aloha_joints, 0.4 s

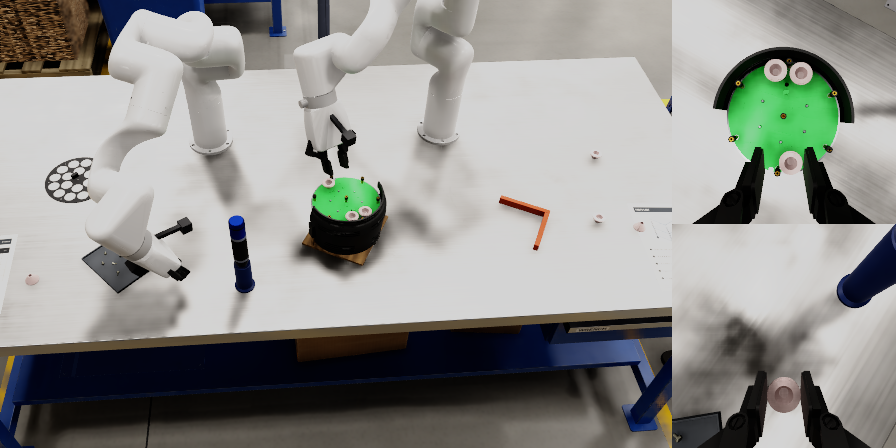R joints 4 36 -22 96 31 75 -155, 564 -385 67, -25 38 -89, 83 56 0, 31. L joints 47 -2 10 127 -29 57 102, 372 -2 196, 35 20 -91, 49 -87 0, 36. Camera 1558 -116 1337, -65 7 -75, 8 100 2
[0.824, -0.027, 0.167, 2.211, -0.500, 0.988, 1.787, 0.41, 0.070, 0.627, -0.383, 1.683, 0.536, 1.306, -2.707, 0.34]

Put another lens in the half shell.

[0.711, -0.149, 0.000, 2.301, -0.219, 0.937, 1.297, 0.45, 0.192, 0.404, -0.465, 1.772, 0.444, 1.345, -2.503, 0.17]
